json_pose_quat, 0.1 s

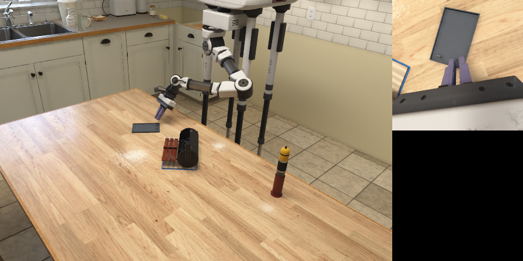R 631 -8 50, 55 -8 -83, -15 -99 0, 9. Base. Camera 1571 1298 891, -60 -63 -50, -74 67 4
{"arm": {"position": [0.631, -0.008, 0.050], "rotation": [0.021, 0.954, -0.073, 0.289], "gripper": 0.009}, "base": [0.000, 0.000, 0.000]}

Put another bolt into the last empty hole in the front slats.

{"arm": {"position": [0.630, -0.011, 0.049], "rotation": [-0.002, 0.950, 0.002, 0.312], "gripper": 0.014}}
